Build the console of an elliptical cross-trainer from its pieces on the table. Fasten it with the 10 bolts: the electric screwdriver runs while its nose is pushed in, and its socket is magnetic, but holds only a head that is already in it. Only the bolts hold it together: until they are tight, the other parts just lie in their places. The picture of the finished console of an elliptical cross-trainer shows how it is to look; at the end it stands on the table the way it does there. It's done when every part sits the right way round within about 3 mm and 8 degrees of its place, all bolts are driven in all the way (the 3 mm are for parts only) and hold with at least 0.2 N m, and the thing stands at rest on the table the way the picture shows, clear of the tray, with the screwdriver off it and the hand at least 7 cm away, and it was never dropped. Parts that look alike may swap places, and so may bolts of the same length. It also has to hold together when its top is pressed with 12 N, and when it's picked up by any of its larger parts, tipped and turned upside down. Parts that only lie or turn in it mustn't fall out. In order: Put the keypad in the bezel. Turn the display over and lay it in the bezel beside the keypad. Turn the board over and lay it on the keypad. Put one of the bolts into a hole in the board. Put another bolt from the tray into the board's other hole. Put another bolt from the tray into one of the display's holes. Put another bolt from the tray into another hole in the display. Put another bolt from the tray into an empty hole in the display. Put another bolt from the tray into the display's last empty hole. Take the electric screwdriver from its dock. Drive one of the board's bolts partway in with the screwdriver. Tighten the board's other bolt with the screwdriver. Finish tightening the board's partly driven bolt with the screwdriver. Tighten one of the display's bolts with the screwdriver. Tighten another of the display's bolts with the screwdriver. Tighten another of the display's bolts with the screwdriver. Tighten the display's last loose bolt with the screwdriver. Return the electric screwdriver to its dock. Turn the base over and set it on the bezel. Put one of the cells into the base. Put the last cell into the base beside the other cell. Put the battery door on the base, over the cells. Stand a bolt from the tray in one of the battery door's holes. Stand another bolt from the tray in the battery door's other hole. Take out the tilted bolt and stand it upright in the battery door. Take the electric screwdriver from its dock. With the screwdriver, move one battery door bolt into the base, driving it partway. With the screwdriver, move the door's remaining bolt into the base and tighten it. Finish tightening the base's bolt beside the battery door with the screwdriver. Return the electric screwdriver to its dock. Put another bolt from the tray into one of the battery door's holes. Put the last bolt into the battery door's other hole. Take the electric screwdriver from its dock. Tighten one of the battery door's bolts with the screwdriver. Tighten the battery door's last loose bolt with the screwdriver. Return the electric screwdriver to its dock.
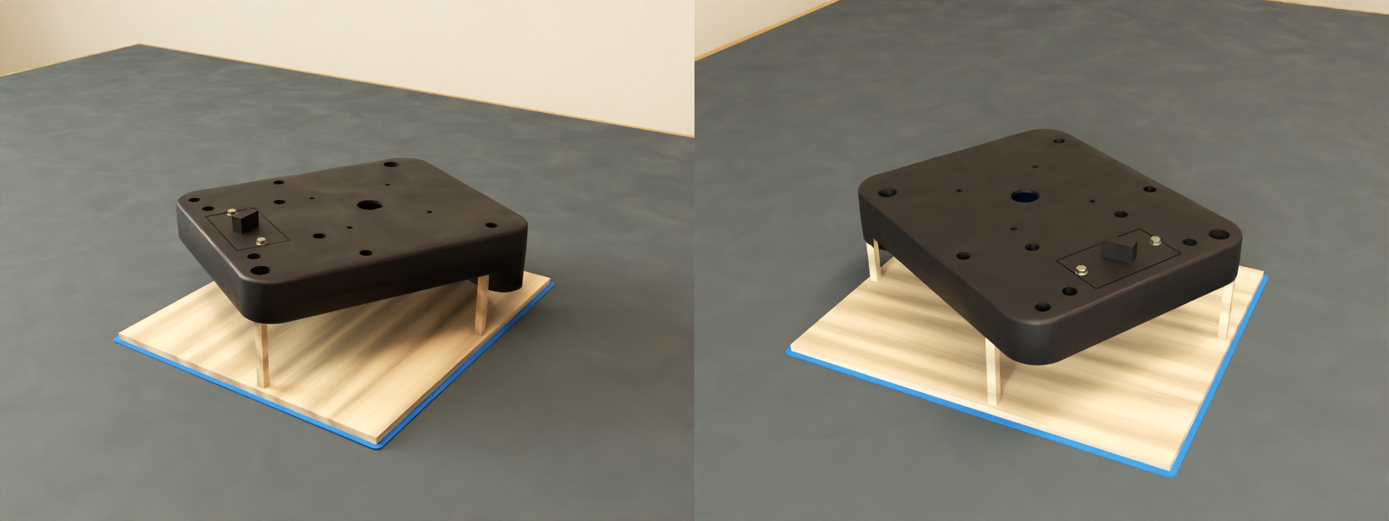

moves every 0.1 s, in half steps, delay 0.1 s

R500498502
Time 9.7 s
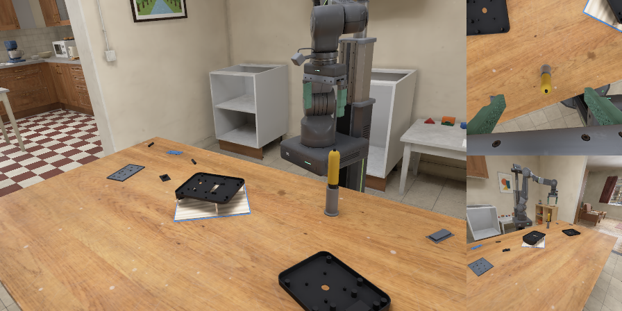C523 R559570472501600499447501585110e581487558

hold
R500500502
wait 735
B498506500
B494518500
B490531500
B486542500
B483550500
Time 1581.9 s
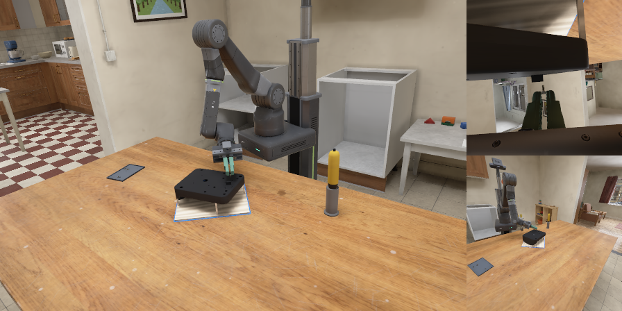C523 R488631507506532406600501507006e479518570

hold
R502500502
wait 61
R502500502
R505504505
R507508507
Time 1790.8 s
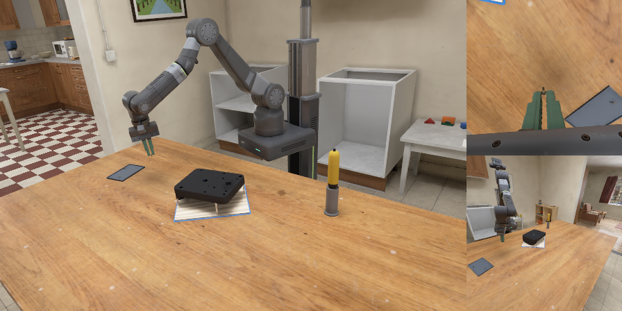C523 R403630564508599510406511469006e471516582

R417508552484516500500
R417510550484516502500
R421516553484516502500
R425526553483516503500
R428536548481518507500
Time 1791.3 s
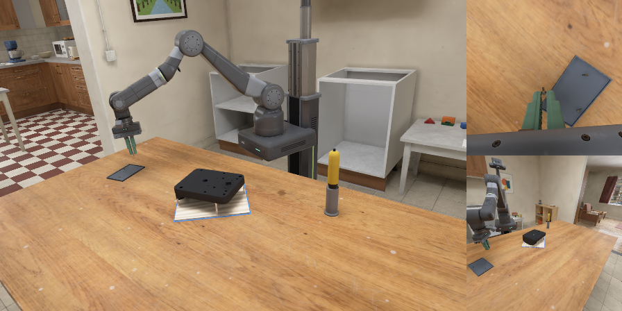C523 R380634578508599492402507483006e456526593

R439542539481518507500
R457546530485514506500
R473540518491508505500
R487528508497504504500
R498514502500502502500
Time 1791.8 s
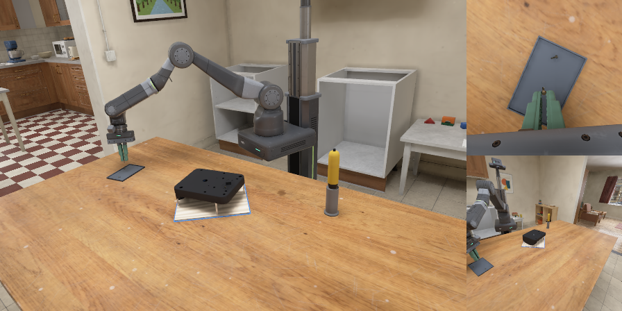C523 R367646587502598478400501495006e445537602

R502504500
R502498500
hold
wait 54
R502500498
R502516498
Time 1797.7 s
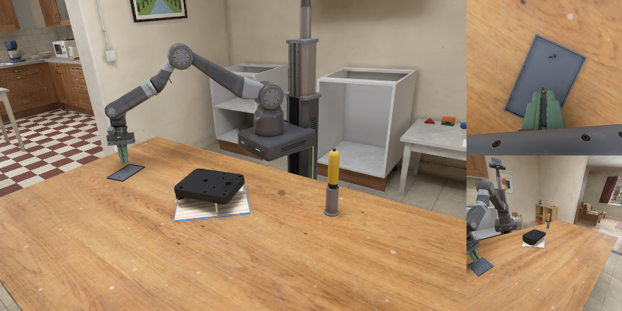C523 R366647587502598478400501495006e444539602

R502534498
R502538498
R502532498
R504524499
R504516499500500500505
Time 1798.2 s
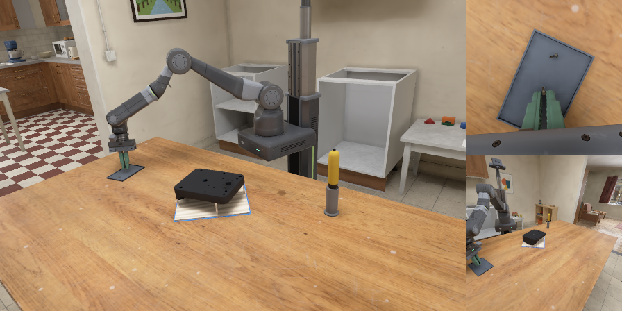C523 R367656587502598478400501495006e442543601

R502506500
hold
hold
hold
hold
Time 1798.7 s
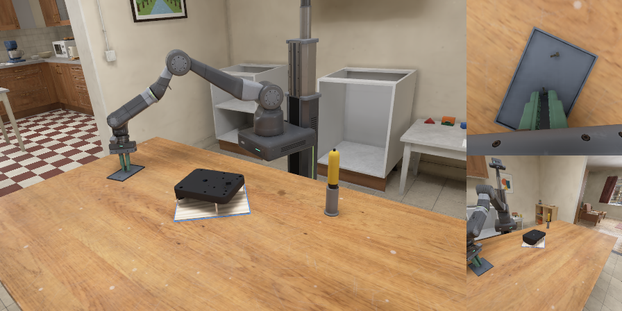C523 R367657587502598478400501495011e441545601

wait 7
R502490498
R502468500
R500442502
R500420502
R502414502
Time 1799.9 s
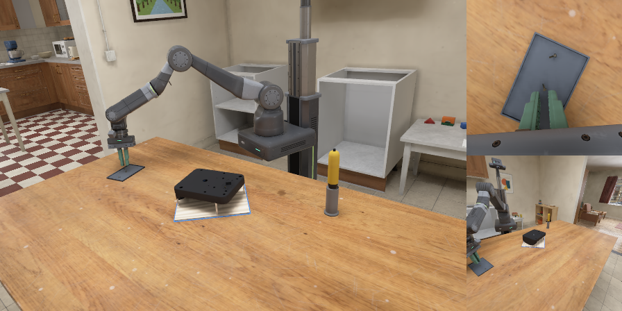C523 R366649587502598478400501495011e443541602

R504426501
R504444499
R502462498
R502476498
hold
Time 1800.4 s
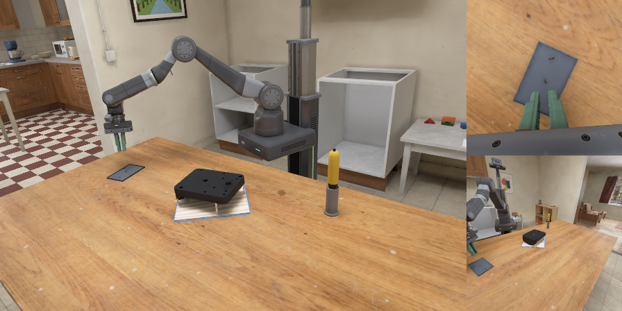C523 R367633587502598478400501495011e448532603

R502496500
hold
hold
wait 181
R502494498
R505486497
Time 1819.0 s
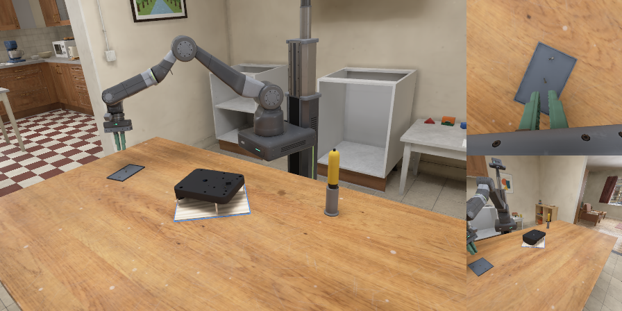C523 R367632587502598478400501495011e449531603

R504480499
R502478498502498500500
R501496496506490501500
R502524490510482502500
R503554490510480502500
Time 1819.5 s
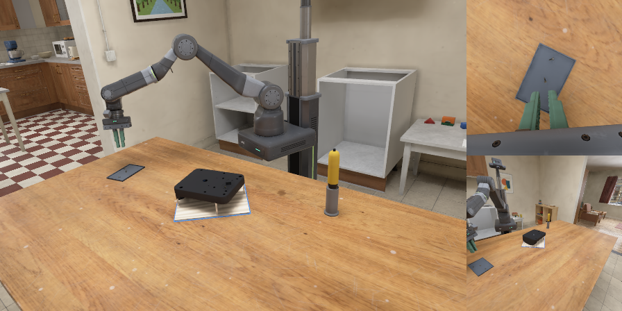C523 R367629586502598480400501492011e449530603

R503572496510482502500
R504570499508486501500
R505558495508488501500
R505540495506490503500
R503524496504494503500
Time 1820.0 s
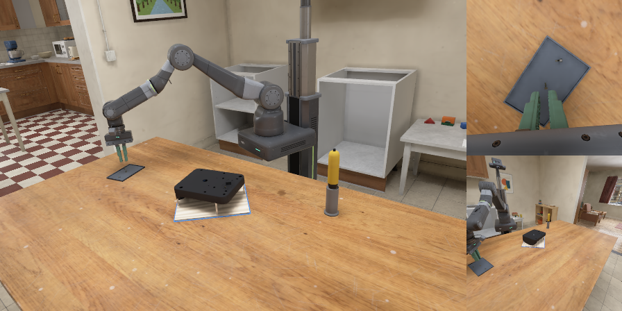C523 R367646585504599489403501476011e445540598

R502512498502496500500
hold
hold
hold
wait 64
R499504504
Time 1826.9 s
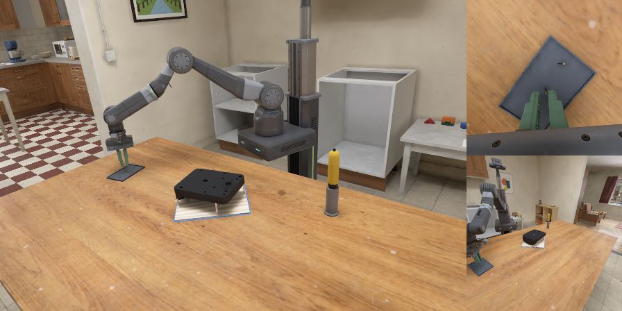C523 R367650584504600491404501473011e444542596

R494520511
R494530515
R496530512
R497522506
R500518502
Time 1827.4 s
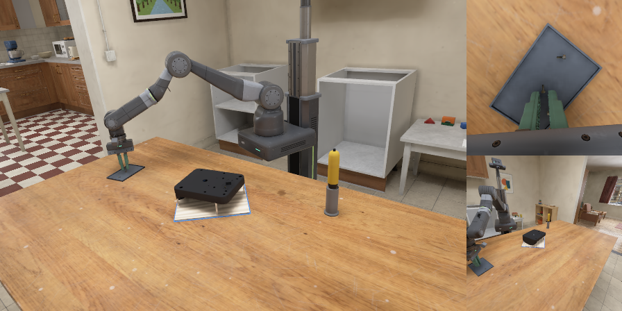C523 R366656587504600491404501473011e442546597

R502510500
R502502498
hold
hold
hold
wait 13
